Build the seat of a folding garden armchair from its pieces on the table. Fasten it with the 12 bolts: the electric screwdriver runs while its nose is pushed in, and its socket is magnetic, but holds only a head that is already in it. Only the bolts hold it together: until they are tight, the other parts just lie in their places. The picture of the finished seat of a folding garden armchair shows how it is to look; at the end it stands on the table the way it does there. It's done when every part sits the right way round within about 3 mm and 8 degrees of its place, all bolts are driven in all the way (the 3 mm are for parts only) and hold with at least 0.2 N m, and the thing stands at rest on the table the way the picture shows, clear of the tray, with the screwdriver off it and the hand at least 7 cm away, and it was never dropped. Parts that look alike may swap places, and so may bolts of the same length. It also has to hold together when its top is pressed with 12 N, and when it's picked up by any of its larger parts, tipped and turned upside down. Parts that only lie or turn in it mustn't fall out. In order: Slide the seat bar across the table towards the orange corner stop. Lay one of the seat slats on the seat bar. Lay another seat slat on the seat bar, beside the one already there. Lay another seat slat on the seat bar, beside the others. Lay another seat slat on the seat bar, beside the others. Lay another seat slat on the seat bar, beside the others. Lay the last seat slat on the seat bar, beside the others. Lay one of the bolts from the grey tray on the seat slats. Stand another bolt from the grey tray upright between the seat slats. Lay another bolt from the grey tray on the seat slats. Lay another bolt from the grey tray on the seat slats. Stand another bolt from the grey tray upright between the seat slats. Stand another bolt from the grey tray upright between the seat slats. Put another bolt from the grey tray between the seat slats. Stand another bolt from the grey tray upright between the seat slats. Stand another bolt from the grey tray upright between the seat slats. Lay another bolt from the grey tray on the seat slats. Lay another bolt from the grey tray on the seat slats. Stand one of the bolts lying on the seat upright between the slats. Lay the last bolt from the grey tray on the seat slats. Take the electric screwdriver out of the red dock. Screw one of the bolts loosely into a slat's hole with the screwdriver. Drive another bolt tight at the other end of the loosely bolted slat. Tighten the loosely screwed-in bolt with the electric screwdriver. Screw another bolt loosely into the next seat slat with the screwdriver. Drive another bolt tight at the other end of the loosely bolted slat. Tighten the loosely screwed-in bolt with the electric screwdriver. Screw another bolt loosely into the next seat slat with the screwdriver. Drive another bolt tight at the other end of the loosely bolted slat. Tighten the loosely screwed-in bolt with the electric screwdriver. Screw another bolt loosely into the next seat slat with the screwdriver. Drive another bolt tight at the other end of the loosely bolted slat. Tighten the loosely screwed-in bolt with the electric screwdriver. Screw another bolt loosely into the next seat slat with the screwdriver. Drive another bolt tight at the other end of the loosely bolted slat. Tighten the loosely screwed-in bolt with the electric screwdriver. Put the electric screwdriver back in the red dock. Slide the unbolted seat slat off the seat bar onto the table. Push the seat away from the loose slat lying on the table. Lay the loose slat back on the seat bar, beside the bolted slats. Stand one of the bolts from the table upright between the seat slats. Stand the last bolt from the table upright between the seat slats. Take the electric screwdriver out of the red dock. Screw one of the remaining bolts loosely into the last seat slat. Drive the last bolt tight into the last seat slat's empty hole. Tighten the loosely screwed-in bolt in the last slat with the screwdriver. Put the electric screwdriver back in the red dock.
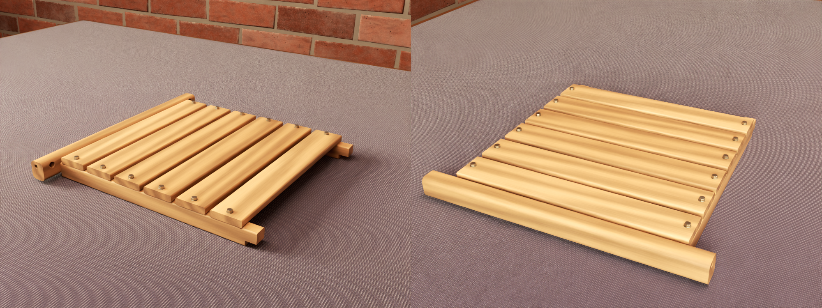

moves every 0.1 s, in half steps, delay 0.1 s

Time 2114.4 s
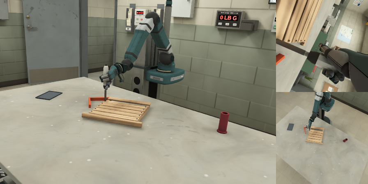C517 R452588579408534479518490402000t565596579i521532568m504534558e529501661

hold
R500510500
hold
hold
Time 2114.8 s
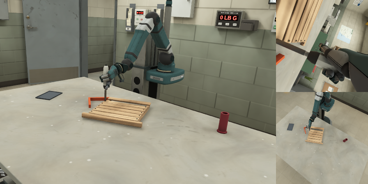C517 R452588579408534479518489402000t565596579i521532568m504534558e529501661

hold
hold
hold
hold
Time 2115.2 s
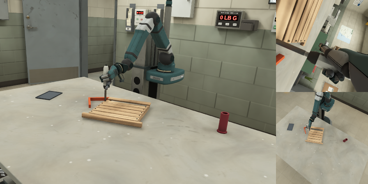C517 R452588579408534479518490402000t565596579i521532568m504534558e529501661

hold
hold
hold
hold
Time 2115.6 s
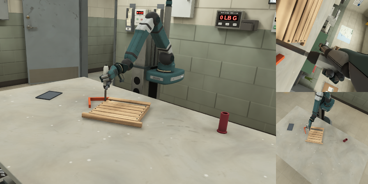C517 R452588579408534479518490402000t565596579i521532568m504534558e529501661

hold
hold
hold
hold
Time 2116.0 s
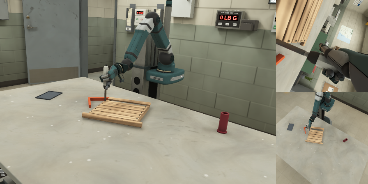C517 R452588579408534479518490402000t565596579i521532568m504534558e529501661

hold
hold
hold
hold
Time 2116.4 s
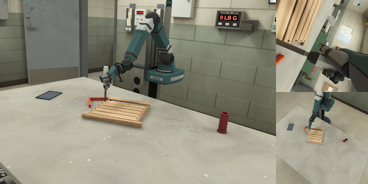C517 R452588579408534479518490402000t565596579i521532568m504534558e529501661

hold
hold
hold
hold
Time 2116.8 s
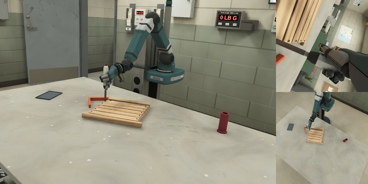C517 R452588579408534479518490402000t565596579i521532568m504534558e529501661

hold
hold
hold
hold
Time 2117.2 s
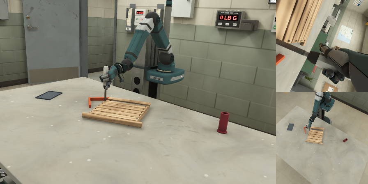C517 R452588579408534479518490402000t565596579i521532568m504534558e529501661

hold
hold
hold
hold
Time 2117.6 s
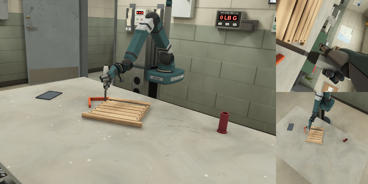C517 R452588579408534479518490402000t565596579i521532568m504534558e529501661

hold
hold
hold
hold
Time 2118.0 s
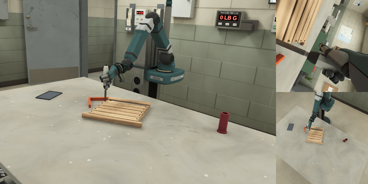C517 R452588579408534479518490402000t565596579i521532568m504534558e529501661

hold
hold
hold
hold
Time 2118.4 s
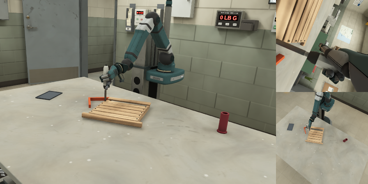C517 R452588579408534479518490402000t565596579i521532568m504534558e529501661

hold
hold
hold
hold
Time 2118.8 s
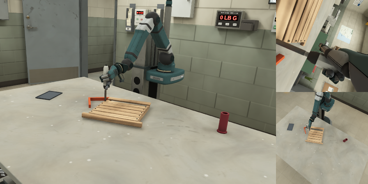C517 R452588579408534479518490402000t565596579i521532568m504534558e529501661

hold
hold
hold
hold
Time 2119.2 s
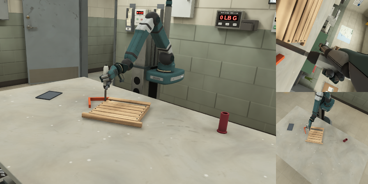C517 R452588579408534479518490402000t565596579i521532568m504534558e529501661

hold
hold
hold
hold
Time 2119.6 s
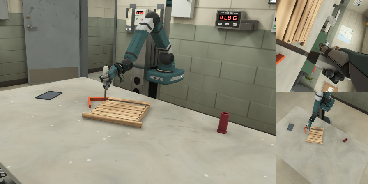C517 R452588579408534479518490402000t565596579i521532568m504534558e529501661

hold
hold
hold
hold
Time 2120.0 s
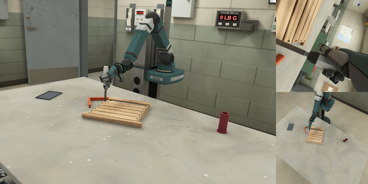C517 R452588579408534479518490402000t565596579i521532568m504534558e529501661

hold
hold
hold
hold
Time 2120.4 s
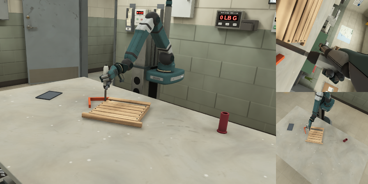C517 R452588579408534479518490402000t565596579i521532568m504534558e529501661

hold
hold
hold
hold
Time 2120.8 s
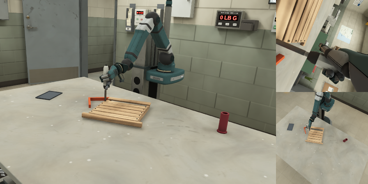C517 R452588579408534479518490402000t565596579i521532568m504534558e529501661

hold
hold
hold
hold
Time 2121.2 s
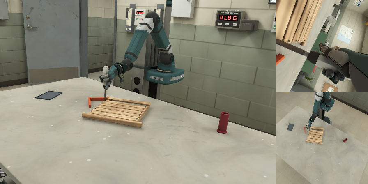C517 R452588579408534479518490402000t565596579i521532568m504534558e529501661

hold
hold
hold
hold
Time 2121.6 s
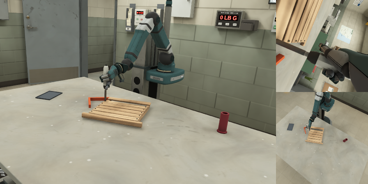C517 R452588579408534479518490402000t565596579i521532568m504534558e529501661

hold
hold
R504502494506498504500
R510494484512494508500
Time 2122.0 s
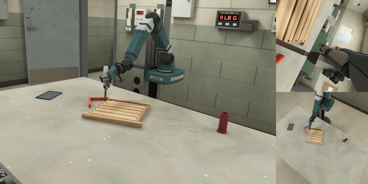C517 R452588579408534479518490402000t565596579i521532568m504534558e529501661

R516494474520488514500
R522500468526486516500
R524504464530484516500
R526506462530482516500
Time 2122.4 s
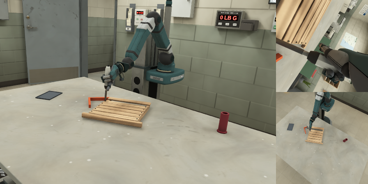C517 R455586574407529477525504403000t565596579i521532568m504534558e531500661

R524510462532482514500
R526512464532482512500
R524514466532482512500
R522514468530482510500
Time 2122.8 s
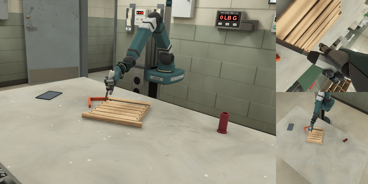C517 R460588566408525471536529411000t565596579i521532568m504534558e533501658

R516502478522488504500
R508482492508496500500
R504466508490504496500
R504464518476512490500
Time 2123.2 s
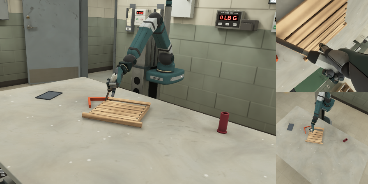C517 R463587562409526467541542419000t565596579i522532568m504534559e535501658

R518468520470512488500
R538472514472506486500
R564478500476500488500
R580486488480494488500
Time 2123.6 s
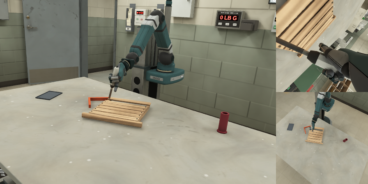C517 R467582566409527468538524411000t565596579i522532568m504534559e537497662

R588492484482492488500
R592492486484490486500
R594496488484490486500
R594498486484488486500
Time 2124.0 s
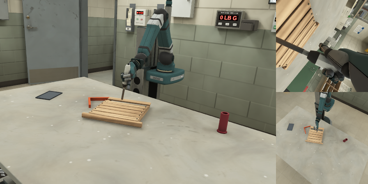C517 R484580563413530460544509410000t565596579i522532568m504534559e543494663

R594498486484488486500
R590496488484488484500
R578500490488490486500
R562508490492492490500
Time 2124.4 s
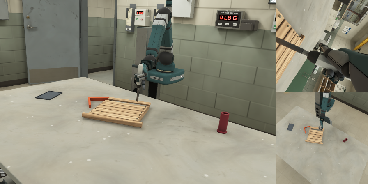C517 R505579560420533449551492414000t565596579i522532568m504534559e550493664

R536512492496494494500
R516512496
R504508500
R502506500
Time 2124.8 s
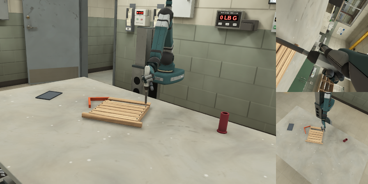C517 R511582559423534446553488416000t565596579i522532568m504534559e551493662

R502504500
R502504500
hold
hold
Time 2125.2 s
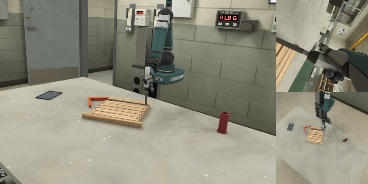C517 R511583559423534446553488416000t565596579i522532568m504534559e550494662

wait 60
R502500498
R502502498
R502502496
R500502498
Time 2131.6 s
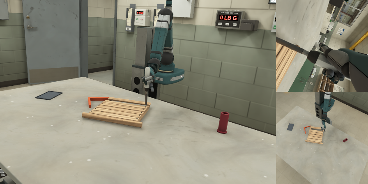C517 R512583558423534446554488416000t565596579i522532568m504534559e550494661

R500504498
hold
R502502500
hold
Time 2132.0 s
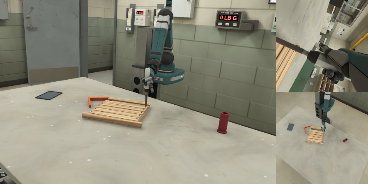C517 R511584558423534446554488416000t565596579i522532568m504534559e550495660

R502502502
hold
R502502500
R500502500
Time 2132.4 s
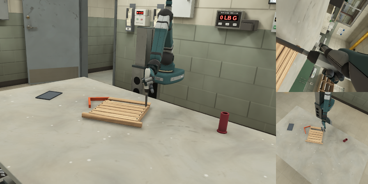C517 R512585558423534446554488417000t565596579i522532568m504534559e550495660

R500502500
hold
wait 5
R500502502
hold
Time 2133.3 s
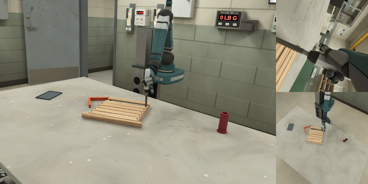C517 R512585558423534446554488417000t565596579i522532568m504534559e550495659

hold
R502500500
hold
hold
